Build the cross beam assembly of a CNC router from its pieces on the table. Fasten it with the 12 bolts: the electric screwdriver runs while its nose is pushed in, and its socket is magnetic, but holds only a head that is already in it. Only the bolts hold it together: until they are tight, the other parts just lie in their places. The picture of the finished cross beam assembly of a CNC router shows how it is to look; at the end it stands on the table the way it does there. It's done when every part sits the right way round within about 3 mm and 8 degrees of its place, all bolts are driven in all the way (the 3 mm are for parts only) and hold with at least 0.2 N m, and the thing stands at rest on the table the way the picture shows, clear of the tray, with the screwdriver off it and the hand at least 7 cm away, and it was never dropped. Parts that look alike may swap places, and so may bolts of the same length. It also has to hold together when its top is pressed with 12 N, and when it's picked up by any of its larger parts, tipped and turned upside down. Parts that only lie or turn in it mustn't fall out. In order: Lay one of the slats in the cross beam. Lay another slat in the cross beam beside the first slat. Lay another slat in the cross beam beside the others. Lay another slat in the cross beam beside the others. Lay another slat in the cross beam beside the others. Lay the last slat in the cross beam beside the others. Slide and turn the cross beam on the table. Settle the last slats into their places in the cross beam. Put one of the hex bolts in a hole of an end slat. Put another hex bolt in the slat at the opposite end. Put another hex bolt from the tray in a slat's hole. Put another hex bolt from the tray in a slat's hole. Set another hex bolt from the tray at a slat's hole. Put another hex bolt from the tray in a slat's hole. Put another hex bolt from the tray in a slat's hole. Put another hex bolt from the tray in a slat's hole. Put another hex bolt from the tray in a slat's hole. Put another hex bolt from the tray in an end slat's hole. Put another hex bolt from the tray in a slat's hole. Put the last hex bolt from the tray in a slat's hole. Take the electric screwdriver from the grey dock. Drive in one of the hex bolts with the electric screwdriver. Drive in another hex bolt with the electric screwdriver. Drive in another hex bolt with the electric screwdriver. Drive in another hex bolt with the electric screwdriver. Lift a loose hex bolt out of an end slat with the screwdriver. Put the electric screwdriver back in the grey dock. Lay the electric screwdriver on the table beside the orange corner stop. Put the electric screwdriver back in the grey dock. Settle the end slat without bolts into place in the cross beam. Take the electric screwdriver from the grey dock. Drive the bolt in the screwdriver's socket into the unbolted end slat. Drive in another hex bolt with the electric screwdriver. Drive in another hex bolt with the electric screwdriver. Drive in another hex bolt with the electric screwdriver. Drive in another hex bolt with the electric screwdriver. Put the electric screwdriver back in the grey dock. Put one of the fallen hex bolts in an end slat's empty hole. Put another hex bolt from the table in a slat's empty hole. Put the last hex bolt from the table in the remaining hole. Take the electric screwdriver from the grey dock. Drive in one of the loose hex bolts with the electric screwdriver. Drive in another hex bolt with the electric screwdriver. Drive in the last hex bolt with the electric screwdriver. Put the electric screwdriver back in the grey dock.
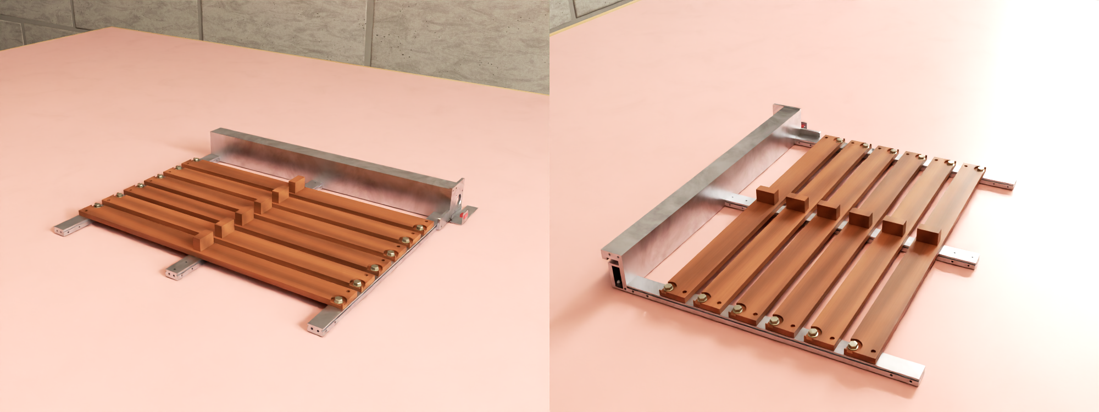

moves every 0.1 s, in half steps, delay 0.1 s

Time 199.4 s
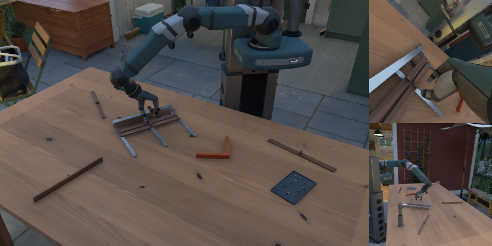C534 R461699568508599486587500550011t516528624i516565625m506543574e505596580

R493542513t500506499m500500497
R495538507t500497501i499504501m500500502
R497530504m500500503
R500518500
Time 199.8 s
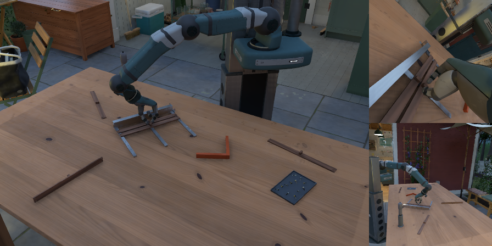C534 R460707570508599486588500548006t515532624i516563624m506543572e504605582

hold
hold
R500500500t499505500i500496500
R500500500500500500500
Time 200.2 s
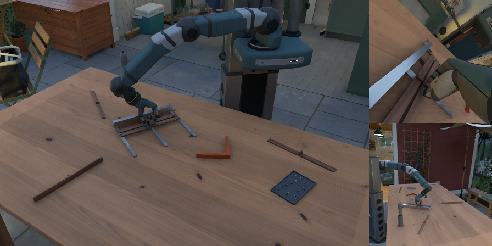C534 R460709570507599486588500548010t515529624i515565625m506543574e504607582

Rt500505500i501496500
Rt500504500i500496500
Rt500504500i500496500
Rt500504500i500496500
